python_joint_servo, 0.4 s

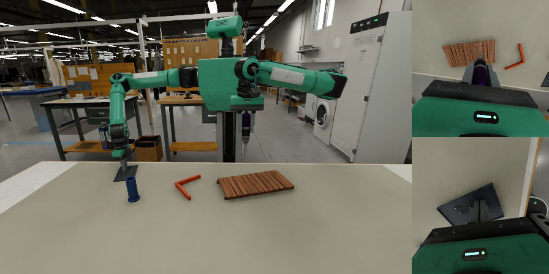R joints 88 75 -123 100 -98 55 112, 472 -510 15, 0 -1 -100, -99 -12 0, 2. L joints 85 30 -75 95 86 -102 70, 604 118 292, 0 1 -100, 10 -99 -1, 29. Torso joints 654. Base. Camera 1316 118 515, -92 -20 -33, -19 98 -4
right.servo_j([1.533, 1.306, -2.153, 1.746, -1.715, 0.962, 1.946])
right.gripper.move(0.002)
left.servo_j([1.476, 0.529, -1.316, 1.666, 1.506, -1.786, 1.223])
left.gripper.move(0.029)
torso.move(0.654)
base.move(0.000, 0.000, 0.000)

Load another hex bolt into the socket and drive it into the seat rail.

right.servo_j([1.597, 1.343, -2.098, 1.783, -1.630, 1.084, 1.792])
right.gripper.move(0.003)
left.servo_j([1.485, 0.492, -1.316, 1.628, 1.504, -1.791, 1.222])
left.gripper.move(0.000)
